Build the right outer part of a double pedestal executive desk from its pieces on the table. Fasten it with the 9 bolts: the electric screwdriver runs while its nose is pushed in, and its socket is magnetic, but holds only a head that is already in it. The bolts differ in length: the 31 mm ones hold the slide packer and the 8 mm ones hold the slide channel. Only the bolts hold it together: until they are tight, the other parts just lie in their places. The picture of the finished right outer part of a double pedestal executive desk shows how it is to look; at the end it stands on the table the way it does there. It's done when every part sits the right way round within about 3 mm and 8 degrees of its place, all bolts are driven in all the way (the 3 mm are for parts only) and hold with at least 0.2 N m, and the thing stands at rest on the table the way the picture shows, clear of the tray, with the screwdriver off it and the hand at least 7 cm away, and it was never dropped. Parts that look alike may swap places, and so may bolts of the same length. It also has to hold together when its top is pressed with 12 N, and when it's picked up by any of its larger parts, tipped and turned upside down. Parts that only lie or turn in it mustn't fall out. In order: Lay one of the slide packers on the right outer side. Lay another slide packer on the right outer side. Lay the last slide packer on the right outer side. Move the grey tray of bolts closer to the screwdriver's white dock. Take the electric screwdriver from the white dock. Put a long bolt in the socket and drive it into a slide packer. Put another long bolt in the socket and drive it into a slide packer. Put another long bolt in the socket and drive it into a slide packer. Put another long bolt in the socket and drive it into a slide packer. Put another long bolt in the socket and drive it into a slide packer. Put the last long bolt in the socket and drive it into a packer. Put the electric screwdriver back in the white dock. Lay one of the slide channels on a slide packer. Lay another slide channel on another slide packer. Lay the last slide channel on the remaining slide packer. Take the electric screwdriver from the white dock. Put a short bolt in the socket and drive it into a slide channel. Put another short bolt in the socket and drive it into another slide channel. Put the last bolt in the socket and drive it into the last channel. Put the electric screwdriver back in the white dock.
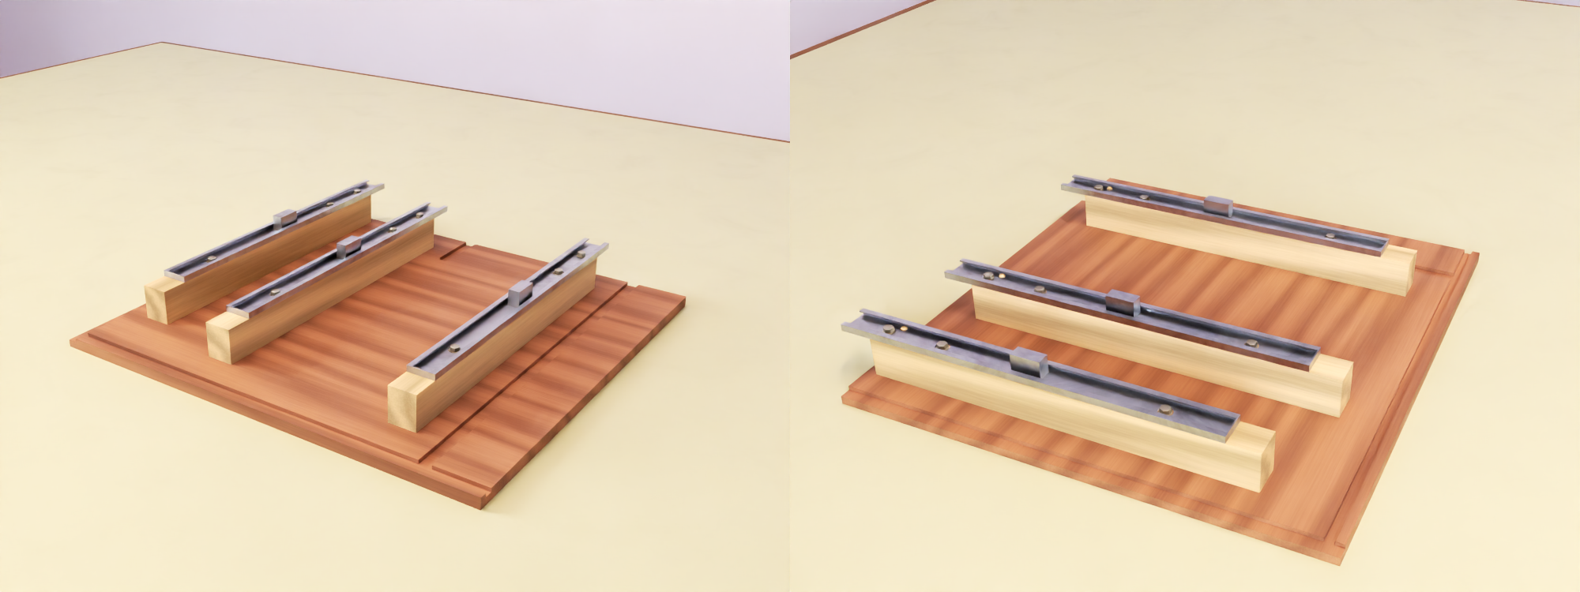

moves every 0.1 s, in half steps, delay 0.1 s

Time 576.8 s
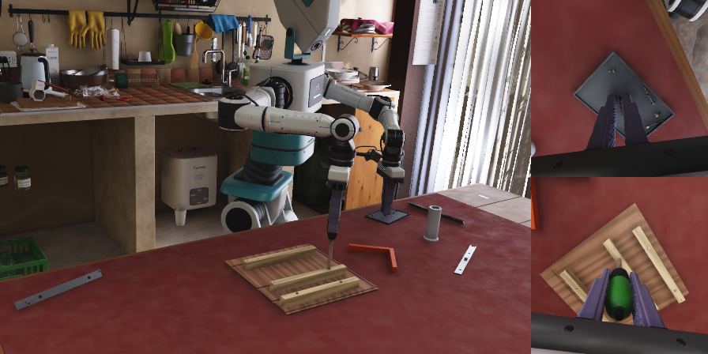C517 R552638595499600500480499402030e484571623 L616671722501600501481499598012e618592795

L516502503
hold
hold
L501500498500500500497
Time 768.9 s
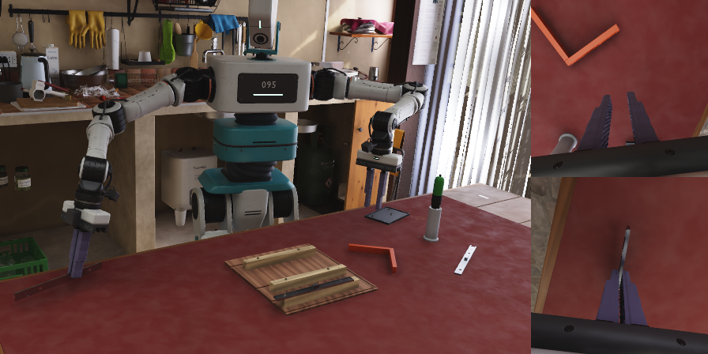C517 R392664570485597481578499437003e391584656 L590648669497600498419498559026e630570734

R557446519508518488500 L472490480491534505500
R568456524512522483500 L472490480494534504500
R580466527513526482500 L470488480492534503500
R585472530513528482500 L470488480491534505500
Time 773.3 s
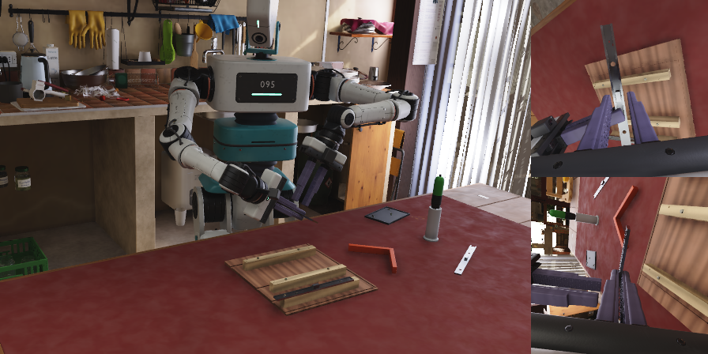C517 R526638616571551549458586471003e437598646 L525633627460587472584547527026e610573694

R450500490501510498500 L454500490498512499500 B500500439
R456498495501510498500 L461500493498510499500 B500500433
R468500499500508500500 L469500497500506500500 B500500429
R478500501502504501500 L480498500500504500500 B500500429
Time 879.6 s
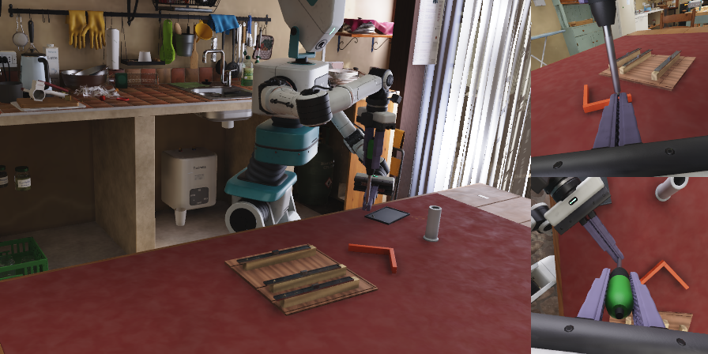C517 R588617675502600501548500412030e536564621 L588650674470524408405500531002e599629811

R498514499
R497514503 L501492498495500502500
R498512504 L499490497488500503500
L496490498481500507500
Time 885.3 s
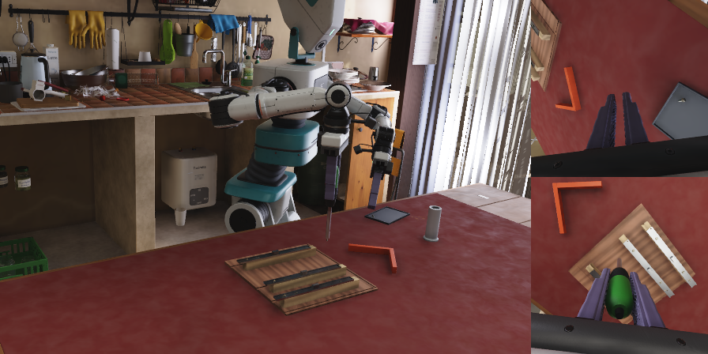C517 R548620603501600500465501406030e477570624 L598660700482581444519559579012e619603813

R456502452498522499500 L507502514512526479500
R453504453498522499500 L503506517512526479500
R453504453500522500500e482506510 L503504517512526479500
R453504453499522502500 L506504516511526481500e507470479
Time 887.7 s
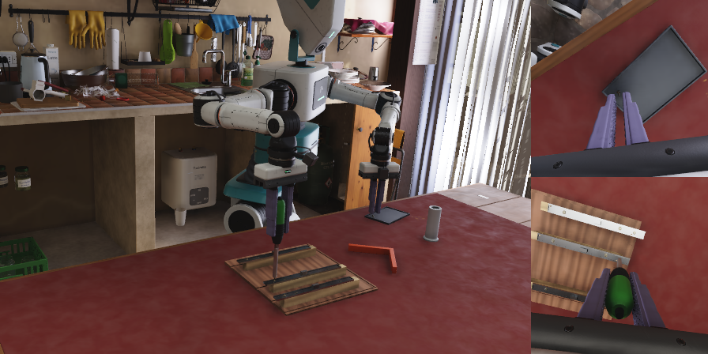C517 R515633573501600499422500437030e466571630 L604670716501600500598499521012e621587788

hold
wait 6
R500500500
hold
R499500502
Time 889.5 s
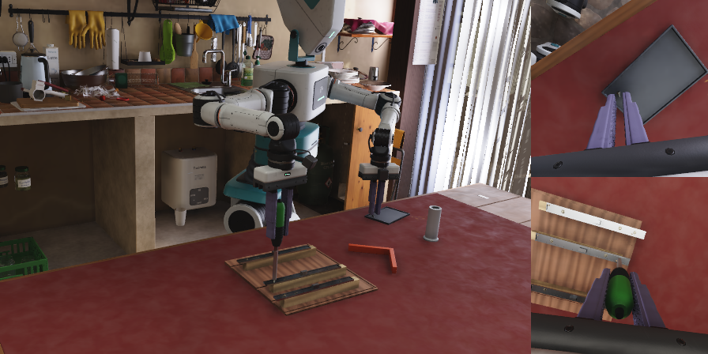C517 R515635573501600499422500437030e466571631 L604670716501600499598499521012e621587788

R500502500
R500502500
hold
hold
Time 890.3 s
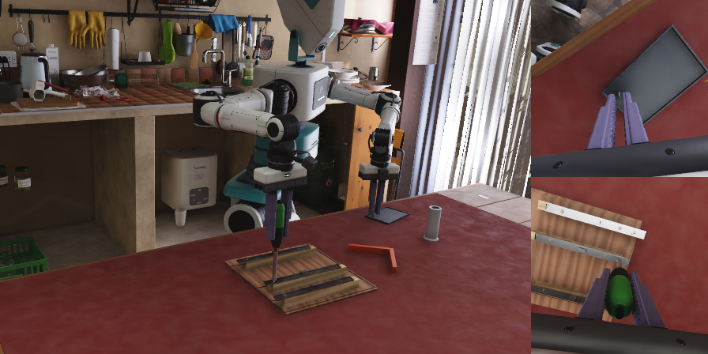C517 R515636573501600499422500437030e466571631 L604670716501600499598499521012e621587788

R500508500
R502510501
R502512501
hold
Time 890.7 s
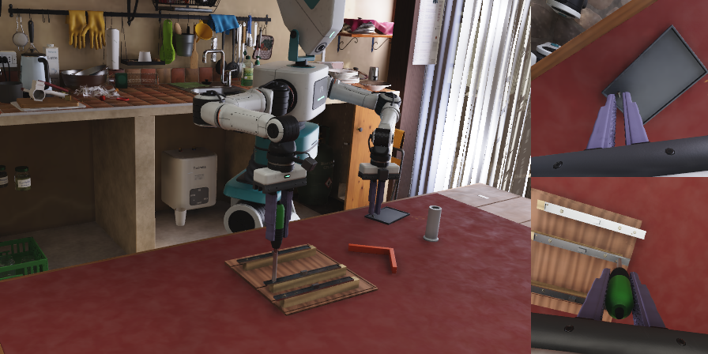C517 R515637573501600498422500437030e466571631 L604670716501600499598499521012e621587788

hold
R500508500
R500510500
hold
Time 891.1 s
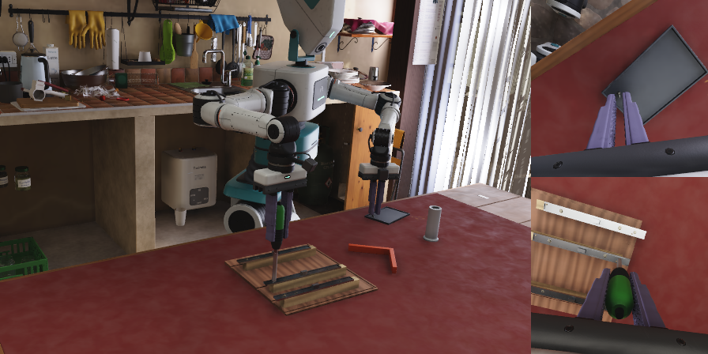C517 R515637573501600498422500437030e466571631 L604670716501600499598499521012e621587788

hold
hold
hold
hold
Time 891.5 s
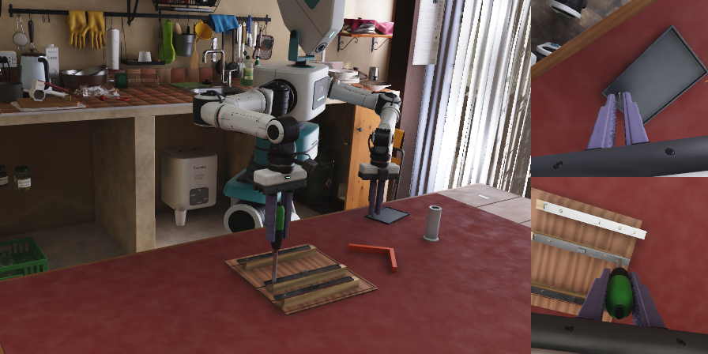C517 R515637573501600498422500437030e466571631 L604670716501600499598499521012e621587788

R500510500
R502510501
R504508502
hold
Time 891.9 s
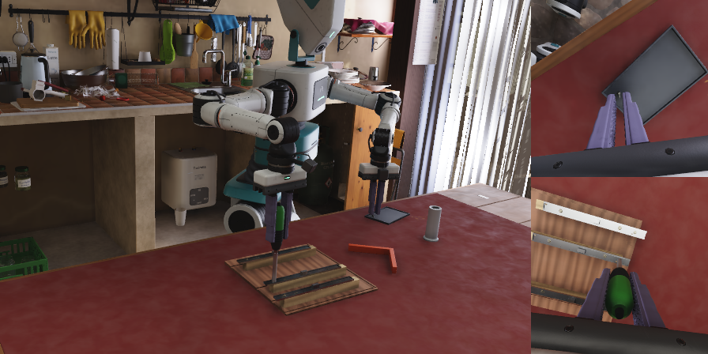C517 R515637573501600498422499437030e466571631 L604670716501600499598499521012e621587788

R504510502
hold
hold
hold
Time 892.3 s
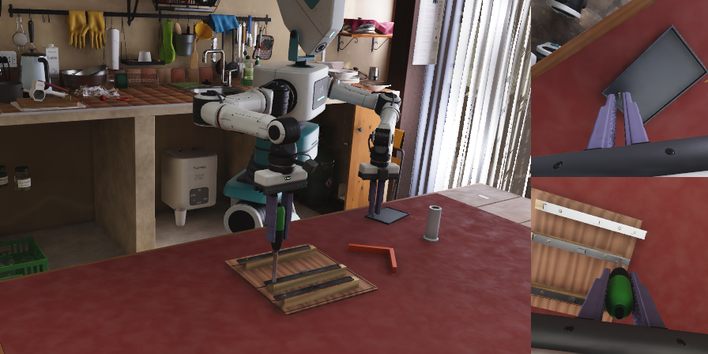C517 R515637573500600498422499437030e466571630 L604670716501600499598499521012e621587788

hold
R502510501
hold
hold
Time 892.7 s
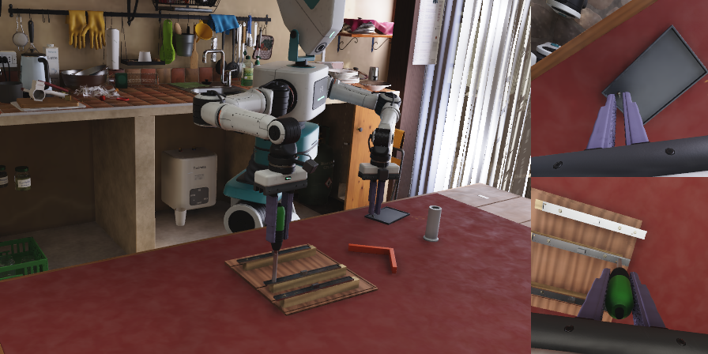C517 R515638573500600498422499437030e466571630 L604670716501600499598499521012e621587788

hold
hold
R504510502
hold
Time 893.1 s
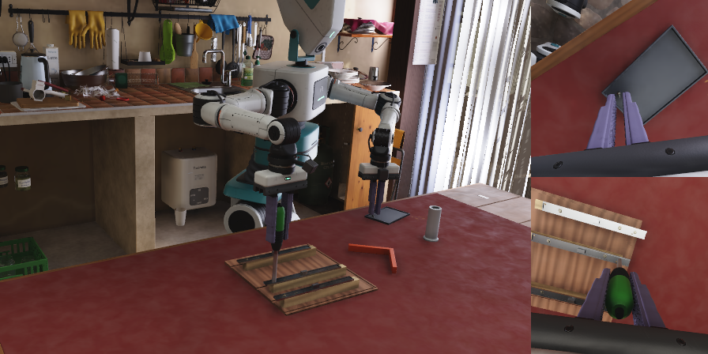C517 R515638573500600498422499437030e466571630 L604670716501600499598499521012e621587788

hold
hold
hold
hold
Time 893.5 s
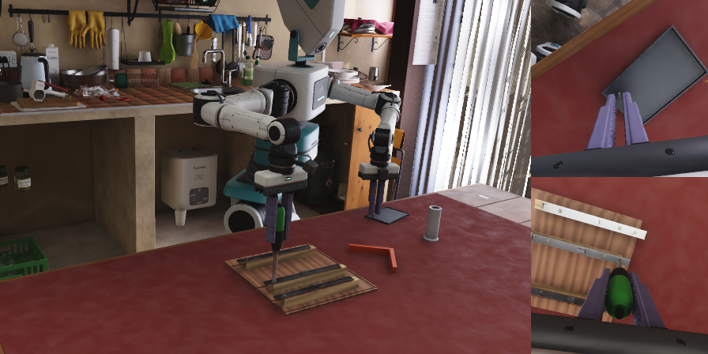C517 R515638573500600498422499437030e466571630 L604670716501600499598499521012e621587788

hold
hold
hold
hold
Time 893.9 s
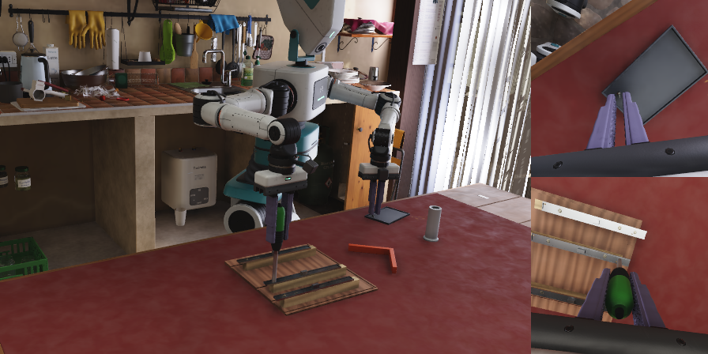C517 R515638573500600498422499437030e466571630 L604670716501600499598499521012e621587788

hold
hold
hold
hold
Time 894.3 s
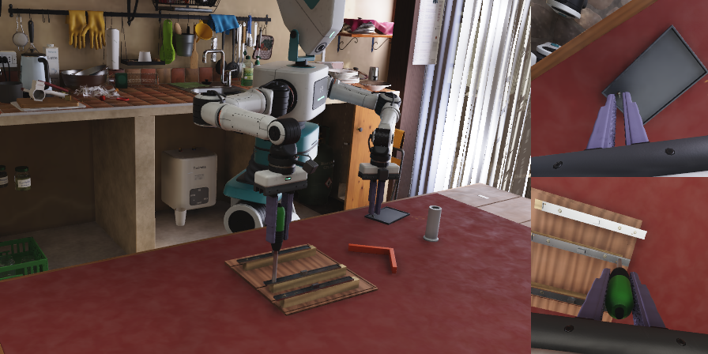C517 R515638573500600498422499437030e466571630 L604670716501600499598499521012e621587788

hold
hold
hold
L501502498
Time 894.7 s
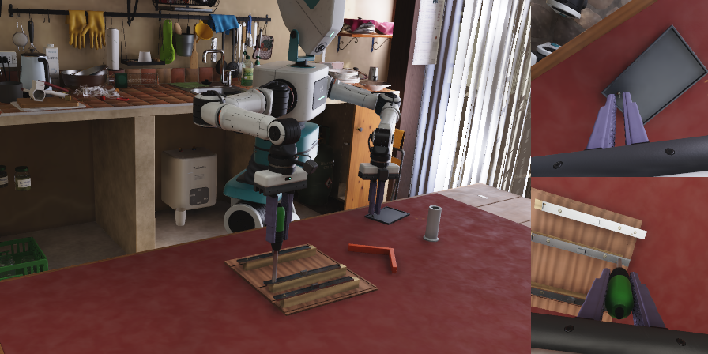C517 R515638573500600498422499437030e466571630 L604670716501600499598499521012e621587788

L501504498502498501500
L499506497
L498508499
R502510501 L500510500
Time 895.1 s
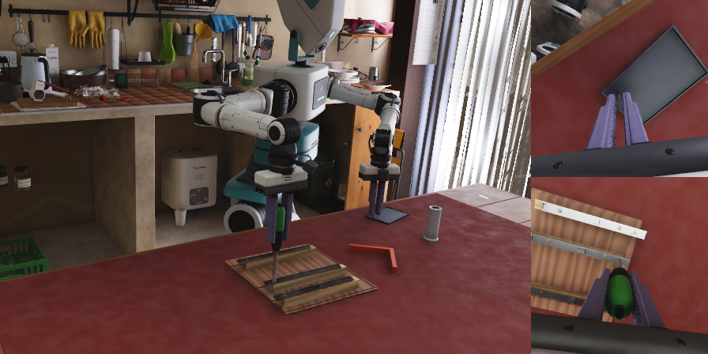C517 R515638573500600498422499437030e466571630 L604671716501600500598499522012e621588787

L501510498
L501508498
hold
L502502501
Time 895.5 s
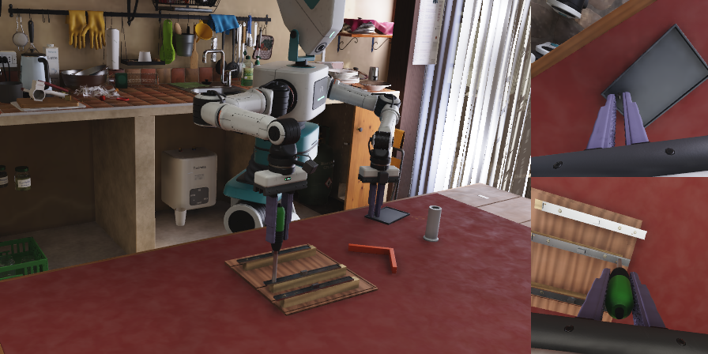C517 R515638573500600498422499437030e466571630 L604673716501600500598499522012e621588787

L503502499500500500497
L503502499500500500509
hold
L500502500
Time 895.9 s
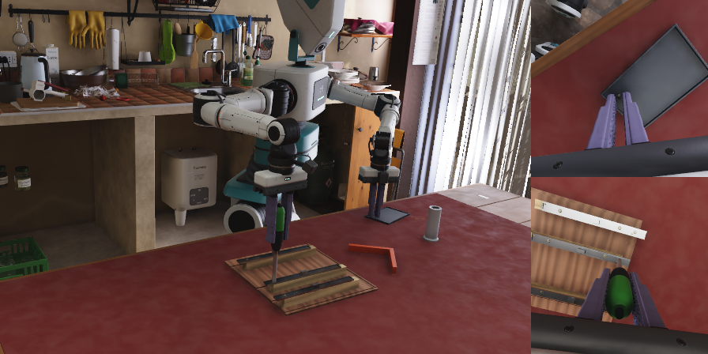C517 R515638573500600498422499437030e466571630 L604673716500600500598500522012e621588788

L500502500500500500497
hold
hold
L498502499500500500509
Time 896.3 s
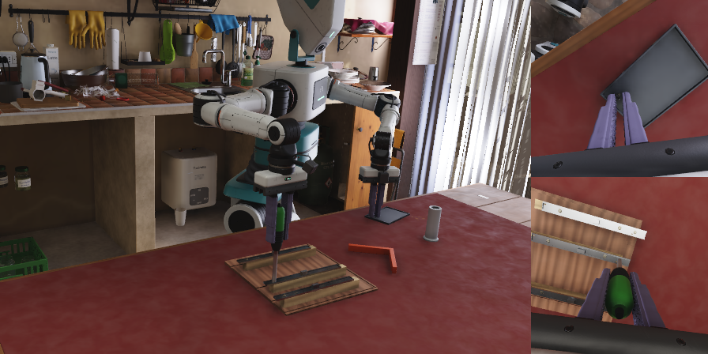C517 R515638573500600498422499437030e466571630 L604673716500600499598500522007e621588788

L500502500500500500497
hold
L498502499502500501497
L501502498
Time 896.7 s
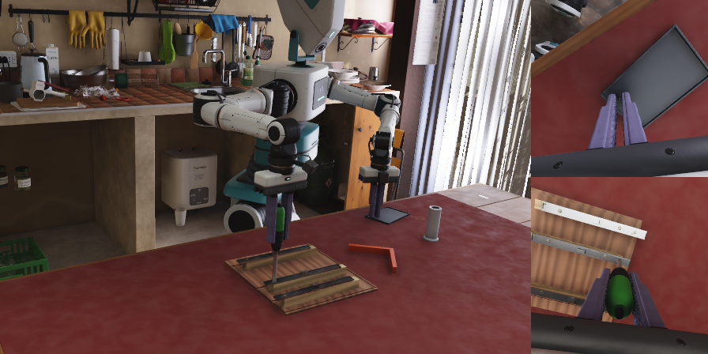C517 R515638573500600498422499437030e466571630 L604673716500600499598500522006e621588788

hold
hold
hold
hold
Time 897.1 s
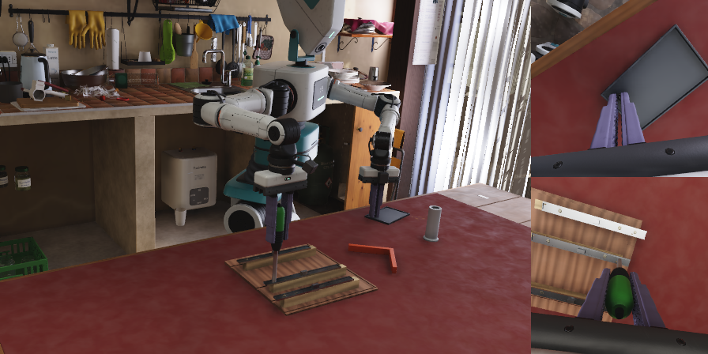C517 R515638573500600498422499437030e466571630 L604673716500600500598500522006e621588788

hold
hold
hold
hold
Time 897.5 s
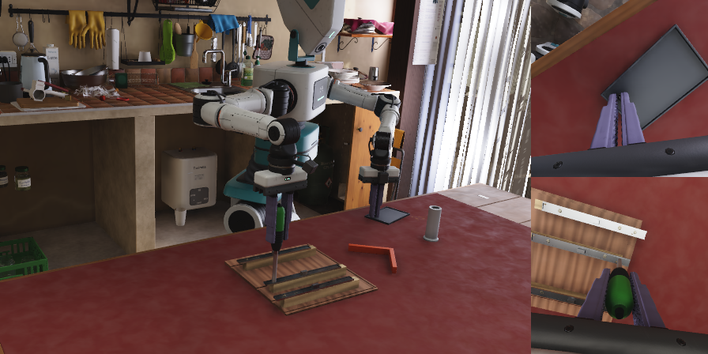C517 R515638573500600498422499437030e466571630 L604673716500600500598500522006e621588788

L501498498
L502498501
L503500503
L507500508
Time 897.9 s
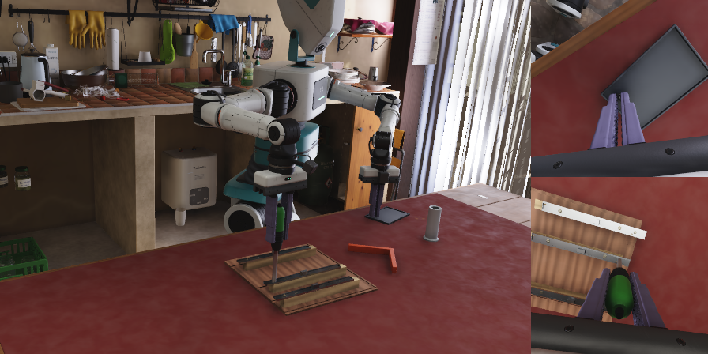C517 R515638573500600498422499437030e466571630 L605673716500600500598500522006e621588788

L511500509
L511500509
L510500507
L507502503
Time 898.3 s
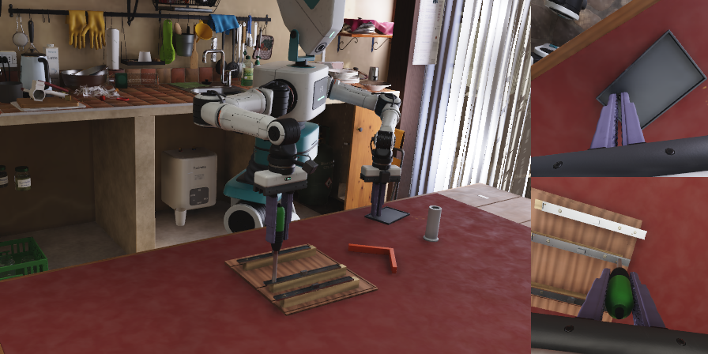C517 R515638573500600498422499437030e466571630 L607672718500600500598500522006e622588790

L502502501
L498502499500500500505
hold
hold
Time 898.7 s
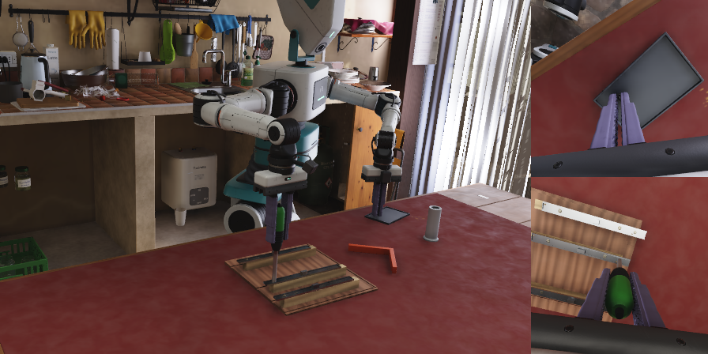C517 R515638573500600498422499437030e466571630 L607673719500600500598500522006e622588791

hold
L501498498
L501492498
L501490498
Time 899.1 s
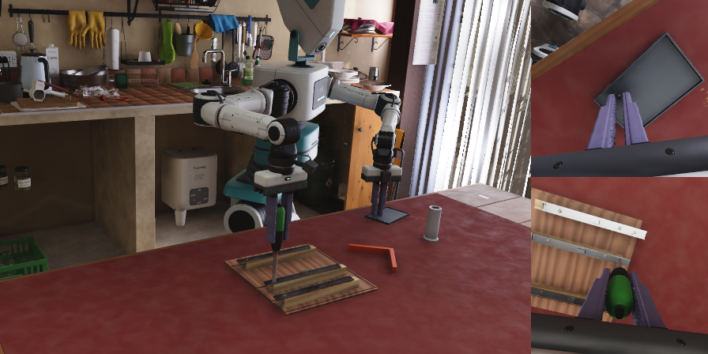C517 R515638573500600498422499437030e466571630 L607672719500600500598500522011e622588791

L502494496
L503498493
L503500493
L502502495
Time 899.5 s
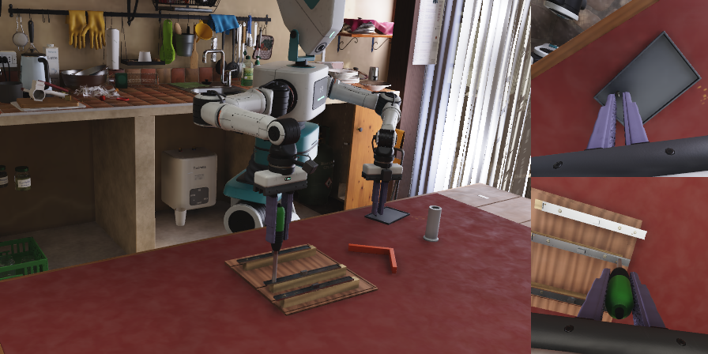C517 R515638573500600498422499437030e466571630 L608671718500600500598500522011e622587790

hold
hold
L501500498500500500497
L501500498500500500509
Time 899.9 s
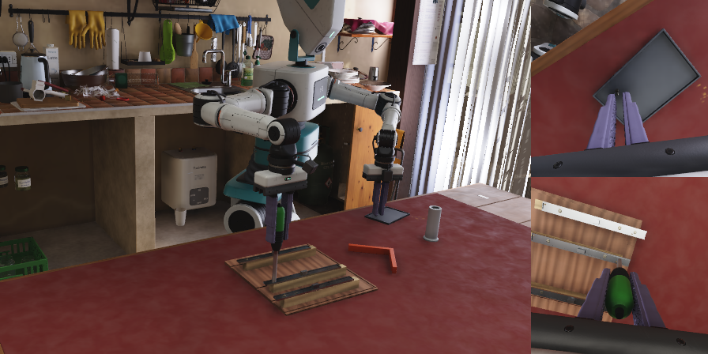C517 R515638573500600498422499437030e466571630 L608671717500600500598500522011e622587790

hold
hold
hold
L500500500500500500497
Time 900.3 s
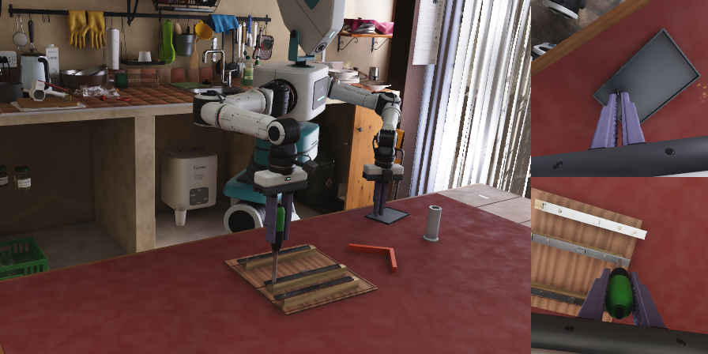C517 R515638573500600498422499437030e466571630 L608671717500600499598500522010e622587790

hold
hold
L499500497500500500504
hold
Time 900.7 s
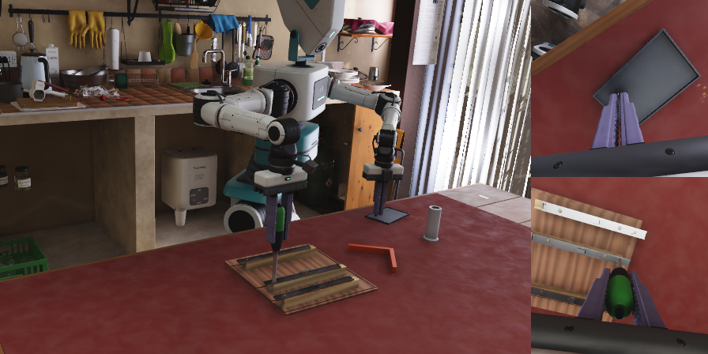C517 R515638573500600498422499437030e466571630 L608671717500600499598500522005e622587790

hold
L500502500
hold
hold
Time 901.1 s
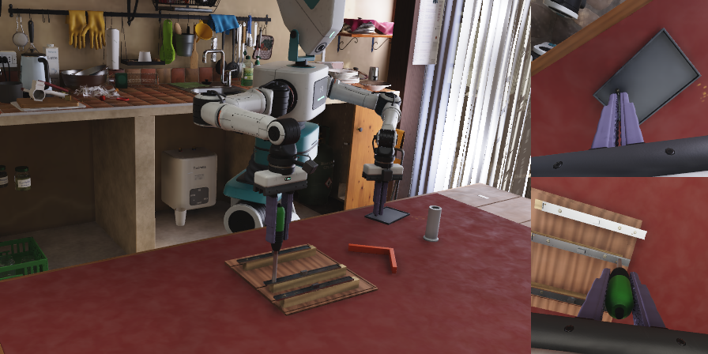C517 R515638573500600498422499437030e466571630 L608671717500600499598500522008e622587790

hold
hold
hold
hold
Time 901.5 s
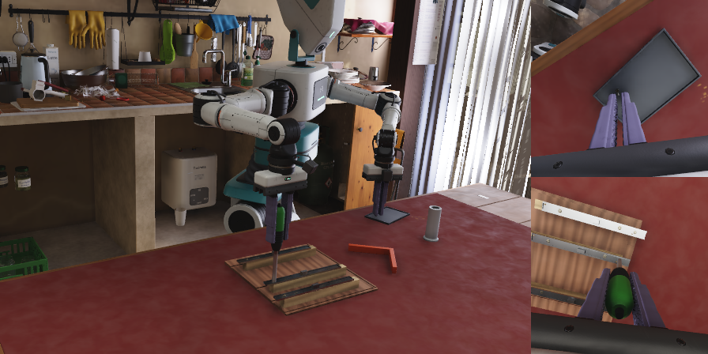C517 R515638573500600498422499437030e466571630 L608671717500600499598500522008e622587790

hold
hold
hold
hold
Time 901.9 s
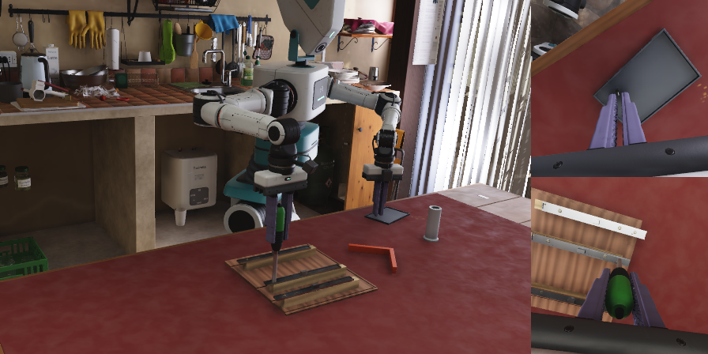C517 R515638573500600498422499437030e466571630 L608671717500600499598500522008e622587790

hold
L501500498500498500500
L501502498502494501500
L501506498502490501500
